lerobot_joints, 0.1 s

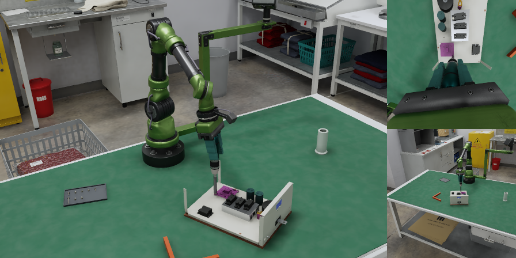R joints -21 3 -19 117 -8 62 126, 357 38 183, 14 11 -98, 58 -82 0, 31. Camera 1417 -569 905, -79 40 -46, 47 88 -4
{"j1.pos": -20.7, "j2.pos": 2.7, "j3.pos": -18.6, "j4.pos": 116.5, "j5.pos": -8.2, "j6.pos": 61.8, "j7.pos": 125.5, "grip.pos": 33}

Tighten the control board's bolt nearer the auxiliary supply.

{"j1.pos": -20.7, "j2.pos": 2.9, "j3.pos": -18.6, "j4.pos": 116.9, "j5.pos": -7.9, "j6.pos": 61.1, "j7.pos": 125.6, "grip.pos": 0}
